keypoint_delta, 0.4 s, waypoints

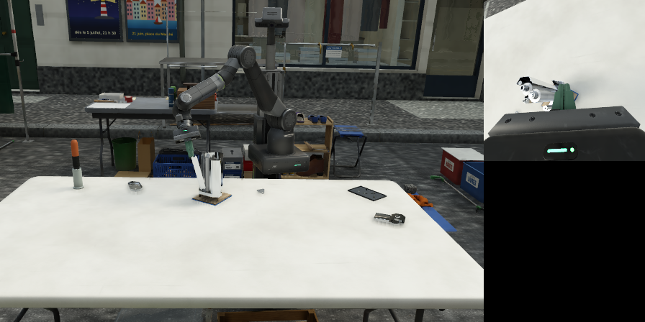R -203 557 1780, 24 78 -58, -97 25 -7, 0. Base. Camera 1518, 1 31 95, 100 -2 0

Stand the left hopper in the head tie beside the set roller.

R495503504 B500500500
